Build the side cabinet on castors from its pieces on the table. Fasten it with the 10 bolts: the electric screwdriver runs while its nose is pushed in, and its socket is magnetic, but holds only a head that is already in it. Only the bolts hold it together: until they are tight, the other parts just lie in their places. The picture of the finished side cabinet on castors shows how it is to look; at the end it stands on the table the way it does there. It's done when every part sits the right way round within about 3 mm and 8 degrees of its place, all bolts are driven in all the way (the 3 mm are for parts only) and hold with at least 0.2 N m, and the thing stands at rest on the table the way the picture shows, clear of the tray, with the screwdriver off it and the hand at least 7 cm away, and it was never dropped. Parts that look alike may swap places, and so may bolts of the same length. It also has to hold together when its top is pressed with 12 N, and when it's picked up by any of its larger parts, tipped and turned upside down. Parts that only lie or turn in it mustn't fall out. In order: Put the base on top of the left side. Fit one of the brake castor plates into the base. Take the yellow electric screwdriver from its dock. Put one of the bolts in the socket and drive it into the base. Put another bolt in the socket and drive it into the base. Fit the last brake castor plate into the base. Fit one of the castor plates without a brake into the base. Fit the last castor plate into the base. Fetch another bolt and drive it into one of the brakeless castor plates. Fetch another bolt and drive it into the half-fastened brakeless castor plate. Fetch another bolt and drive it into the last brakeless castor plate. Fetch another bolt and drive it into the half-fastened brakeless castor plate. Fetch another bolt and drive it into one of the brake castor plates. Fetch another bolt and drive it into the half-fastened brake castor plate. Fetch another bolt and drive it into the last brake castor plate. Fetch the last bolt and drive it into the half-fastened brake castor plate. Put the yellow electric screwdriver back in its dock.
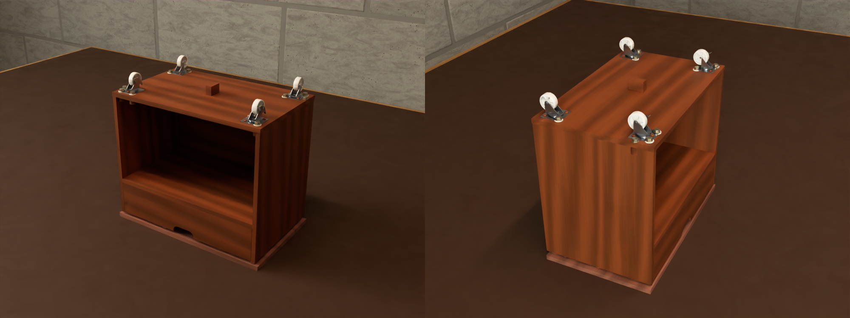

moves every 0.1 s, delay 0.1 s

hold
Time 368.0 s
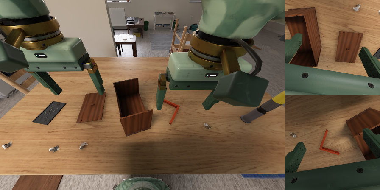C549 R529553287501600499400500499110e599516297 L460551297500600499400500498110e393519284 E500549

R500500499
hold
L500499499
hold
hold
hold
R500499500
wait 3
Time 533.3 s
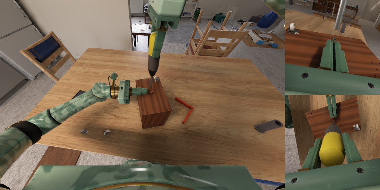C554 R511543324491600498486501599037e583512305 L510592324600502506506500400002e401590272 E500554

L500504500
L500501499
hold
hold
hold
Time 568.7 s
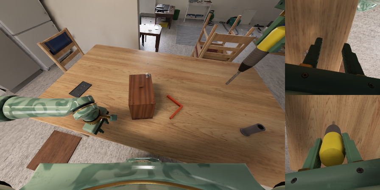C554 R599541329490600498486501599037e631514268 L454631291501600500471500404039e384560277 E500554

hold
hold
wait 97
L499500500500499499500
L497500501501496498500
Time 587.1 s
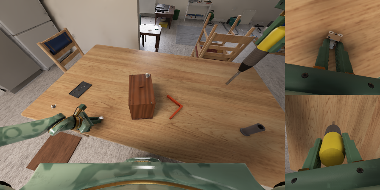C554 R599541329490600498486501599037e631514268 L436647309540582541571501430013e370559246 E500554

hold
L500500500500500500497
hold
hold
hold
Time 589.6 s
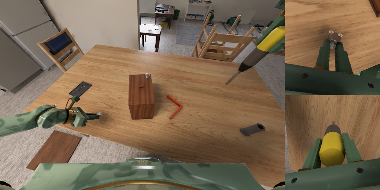C554 R599541329490600498486501599037e631514268 L438632309550579535577478440012e368552244 E500554

L508474501484489483500
L508473501483490483500
L508473500482490484500
L508474500482491485500
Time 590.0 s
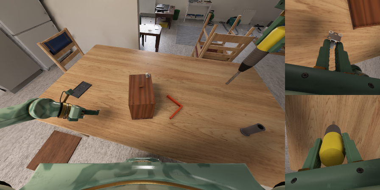C554 R599541329490600498486501599037e631514268 L442621310564572526576448461012e367549243 E500554

L508475500481491485500
L509476501481492486500
L511477502480492486500
L513480503479493487500
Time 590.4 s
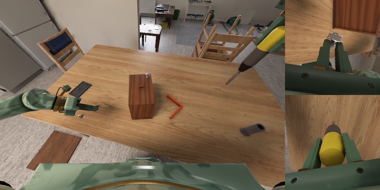C554 R599541329490600498486501599037e631514268 L445611310576563517565425487012e367548244 E500554

L516483505479494488500
L518486506479495488500
L520489507478495489500
L521490507478495490500
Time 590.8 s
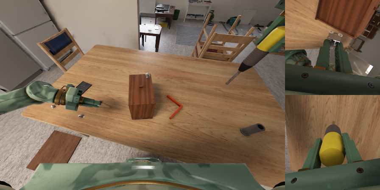C554 R599541329490600498486501599037e631514268 L451604312585552507550415518012e369552249 E500554

L522490507477496490500
L522490507477497490500e510511522
L522491507477498491500
L522491507477498492500
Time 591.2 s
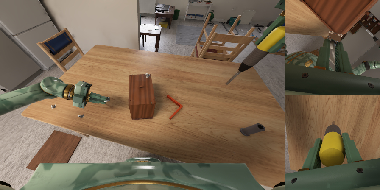C554 R599541329490600498486501599037e631514268 L460600316592539497536420548012e373557258 E500554

L522492506476499492500
L522491506476500493500
L523490506476500493500
L523490507476500494500
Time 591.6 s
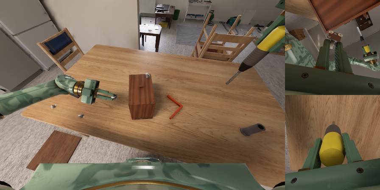C554 R599541329490600498486501599037e631514268 L469597319596525487527438573012e378562267 E500554

L522491507476502494500
L522491508476503495500
L522492509476504495500
L522493509476504496500
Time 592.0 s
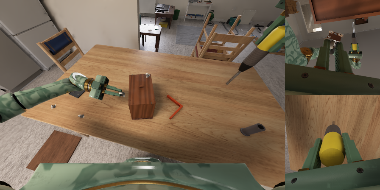C554 R599541329490600498486501599037e631514268 L479593322597511478525465590012e386567276 E500554

L522496508477505496500
L522503505480505497500
L522511500487503498500
L520515497494502499500
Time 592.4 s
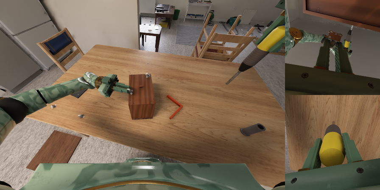C554 R599541329490600498486501599037e631514268 L488592325595496470530494595012e396572285 E500554

L514513496498500500500
L508508497
L503504498
hold
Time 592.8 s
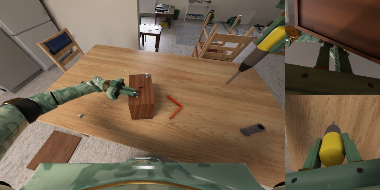C554 R599541329490600498486501599037e631514268 L494597324595494469531499595012e401576286 E500554

hold
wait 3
L500500500
L500502500
L499503499
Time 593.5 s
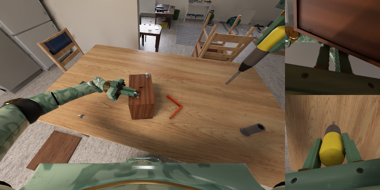C554 R599541329490600498486501599037e631514268 L495598324595494469531499595012e402576287 E500554

L499503499
L499502499
L500502498
L500503499
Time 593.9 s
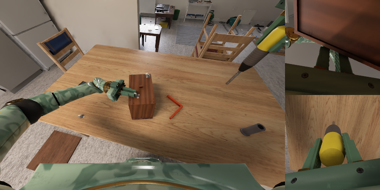C554 R599541329490600498486501599037e631514268 L495599324595494469531499595011e402576286 E500554

L500499499
hold
hold
hold
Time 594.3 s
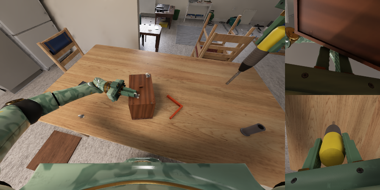C554 R599541329490600498486501599037e631514268 L495599324595494469531499595011e402576286 E500554

hold
hold
L499500499500500500512
hold
hold
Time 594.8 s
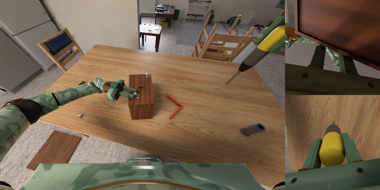C554 R599541329490600498486501599037e631514268 L494599324595494469531499595023e402576286 E500554

L500499499
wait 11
L498498500
L495495501
L492490503502501501504
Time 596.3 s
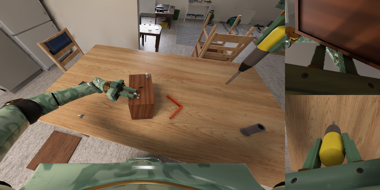C554 R599541329490600498486501599037e631514268 L494599324595494469531499595023e402576286 E500554

L488485504506501503500
L489486503511501506500
L495492500518502509500
L501498497523503512504
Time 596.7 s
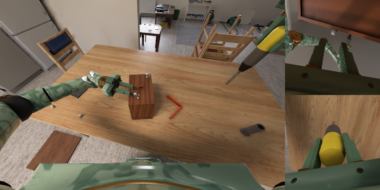C554 R599541329490600498486501599037e631514268 L490594326595503468532491594027e398571287 E500554

L504500497525504513500
L503500497524505513503
L502499497524506513500
L502499497524507513504
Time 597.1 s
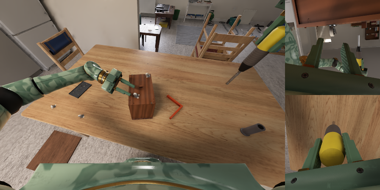C554 R599541329490600498486501599037e631514268 L491594325588535468544464582034e395561289 E500554

L502499497524508513500
L502499498523510514503
L501499498522511514500
L501499498521512514500
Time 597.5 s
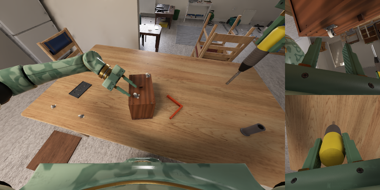C554 R599541329490600498486501599037e631514268 L492594325576558473560451563041e395553291 E500554

L501498498520513515500
L501498498519514515505
L500497497518516515500
L500497497517516516500
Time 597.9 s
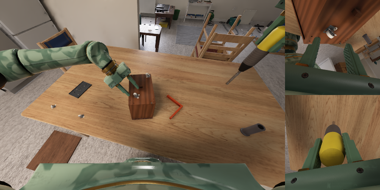C554 R599541329490600498486501599037e631514268 L492593324557580479580452535046e399543296 E500554

L500497498516517516500
L500497498514518516500
L500497499513518517500
L500496499512518517505
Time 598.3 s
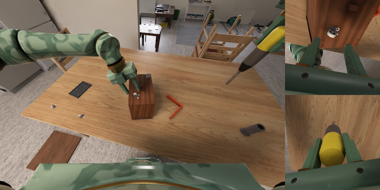C554 R599541329490600498486501599037e631514268 L493592324529595488596471500046e410529302 E500554

L500496498511519518500
L500497498510518517500e533471505
L500501499509515514497
L500506499506510510500
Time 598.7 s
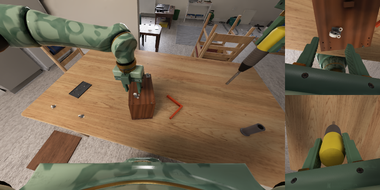C554 R599541329490600498486501599037e631514268 L493591323506600497597493476051e420520304 E500554

L499511499503505505500
L499511500
hold
L500501499
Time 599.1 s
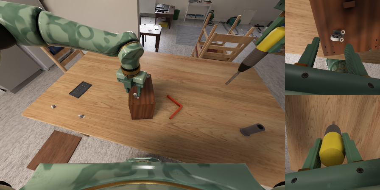C554 R599541329490600498486501599037e631514268 L493596323499600501595501469048e426518305 E500554

hold
hold
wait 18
L500499499500500500497
L500500499500498500500
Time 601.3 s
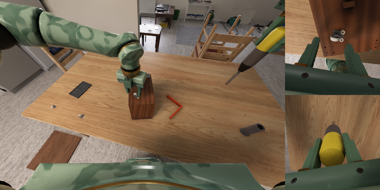C554 R599541329490600498486501599037e631514268 L493596323500600501595501469048e426519305 E500554

L501501499500496500497
L501505499499493500500
L502508499499491499497
L501510498500493499500
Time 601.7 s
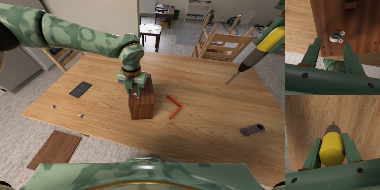C554 R599541329490600498486501599037e631514268 L493597323499600500597500476040e426520306 E500554

L500510498500497500497
L499507499
L500503499500500500497
L500500499
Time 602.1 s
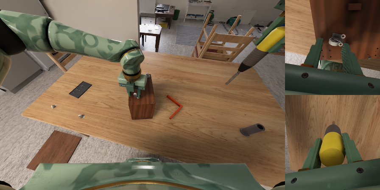C554 R599541329490600498486501599037e631514268 L494601323500600500598500480034e426522307 E500554

L500499499500500500497
hold
L500499500500500500497
hold
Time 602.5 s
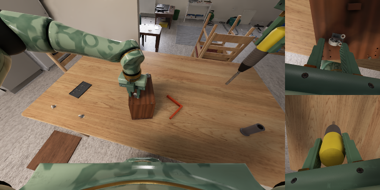C554 R599541329490600498486501599037e631514268 L494601323500600499598500481028e427522307 E500554

L499500499501500500497
hold
L499499499500500500497
hold
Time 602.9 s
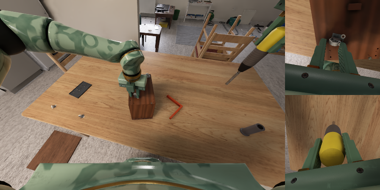C554 R599541329490600498486501599037e631514268 L494601323500600500598500481022e426522307 E500554

L500499500500500500497
hold
L500500499500500500497
hold
L500500499500500500497
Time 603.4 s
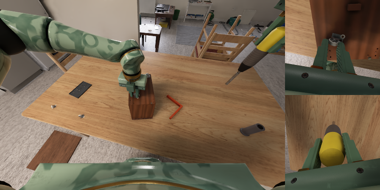C554 R599541329490600498486501599037e631514268 L494600323500600500598500481018e427522307 E500554

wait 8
L499498499
L499493499
L503486498500499500500
L511480495500496500500
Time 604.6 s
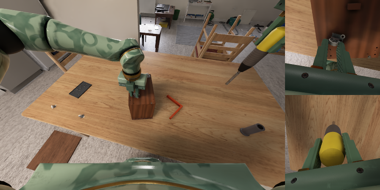C554 R599541329490600498486501599037e631514268 L494599323500600500598500481018e426522306 E500554

L521480492500492500500
L535488488500487500500
L542497486500484500500
L538507486500485500500
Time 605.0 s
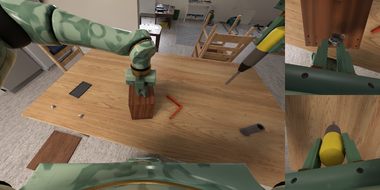C554 R599541329490600498486501599037e631514268 L504593320500600500600500495018e433519307 E500554

L526511490500489499500
L512512495
L502510498
L499506500
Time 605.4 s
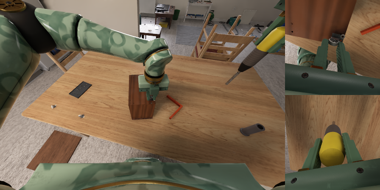C554 R599541329490600498486501599037e631514268 L514598316500600500600500507018e444523309 E500554

hold
hold
hold
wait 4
L499501499501500500500
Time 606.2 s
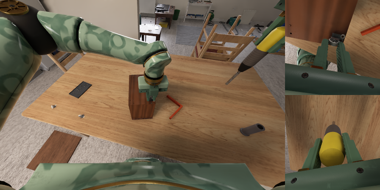C554 R599541329490600498486501599037e631514268 L513598317500600500600500507018e444523309 E500554

L498503498
L498503498
L499502499
L500502499
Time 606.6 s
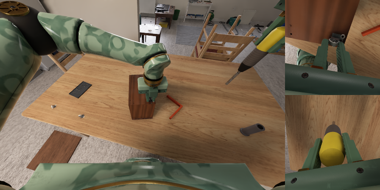C554 R599541329490600498486501599037e631514268 L513599316500600500600500507018e443524309 E500554

hold
L500501499
L500501499
L500502499
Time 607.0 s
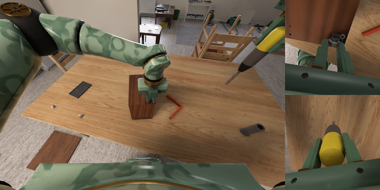C554 R599541329490600498486501599037e631514268 L513600316500600500600500507018e444524309 E500554

L499499499
hold
hold
hold
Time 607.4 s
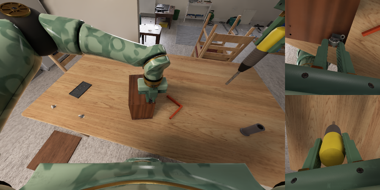C554 R599541329490600498486501599037e631514268 L513600316500600500600500507018e443524309 E500554

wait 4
L500500499
L500500498
hold
L501500499
L500500499
L499500498
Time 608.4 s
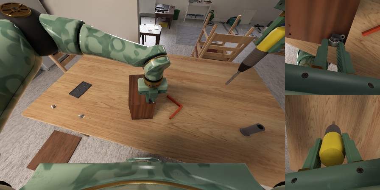C554 R599541329490600498486501599037e631514268 L513600316500600500600500507018e444524309 E500554

L499500499
hold
L500501500
hold
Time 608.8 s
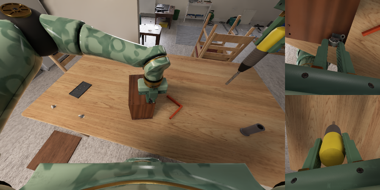C554 R599541329490600498486501599037e631514268 L513600316500600501600500507018e444524309 E500554

hold
L499501499501500501511
hold
L500500499500500500500
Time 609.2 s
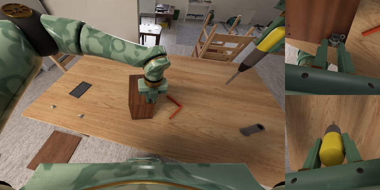C554 R599541329490600498486501599037e631514268 L513601316500600501600500507029e444524309 E500554

hold
L500498500
L500494499
L500489499
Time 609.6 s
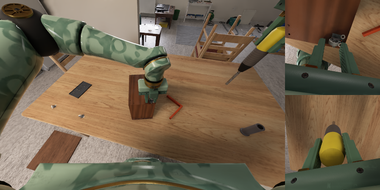C554 R599541329490600498486501599037e631514268 L513601316500600501600500507029e444524309 E500554

L500487499
L499487499
L499491499
hold
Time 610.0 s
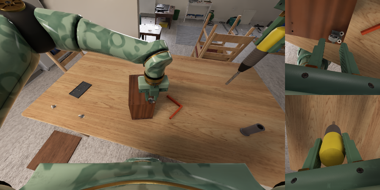C554 R599541329490600498486501599037e631514268 L513596316500600501600500507029e444522308 E500554

hold
hold
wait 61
L499499500500500500497
L500501498
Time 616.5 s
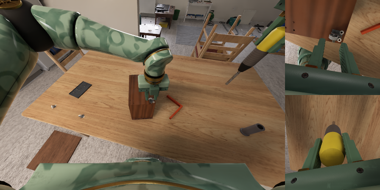C554 R599541329490600498486501599037e631514268 L513595316500600501600500507029e444521308 E500554

L501503495500500500497
L501507493
L501510494500500500497
L500511496
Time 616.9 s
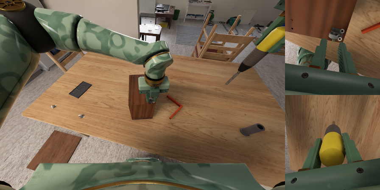C554 R599541329490600498486501599037e631514268 L514597314500600501600500507019e444522309 E500554

L500510498500500500497
L499507499
L500503500500500500497
hold
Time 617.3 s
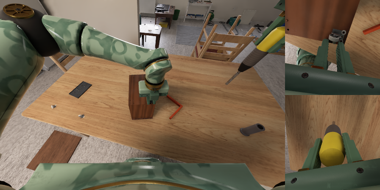C554 R599541329490600498486501599037e631514268 L514601314499600501600500507013e445525309 E500554

L500499499500500500497
hold
L499499499501500500497
hold
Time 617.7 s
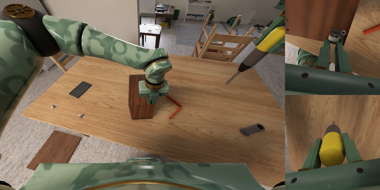C554 R599541329490600498486501599037e631514268 L514601314499600501600501507005e445525309 E500554

L500499500500500499497
L500499501500500499500
L500499501
hold
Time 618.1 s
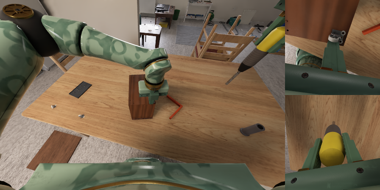C554 R599541329490600498486501599037e631514268 L514601314500600501600500507000e444525309 E500554

L500499500
L500499500
hold
hold
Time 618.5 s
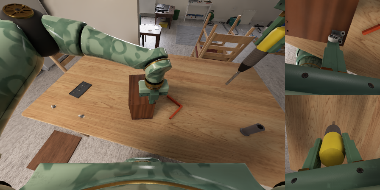C554 R599541329490600498486501599037e631514268 L514601314500600501600500507000e444525309 E500554

L500499500
hold
hold
L500500500
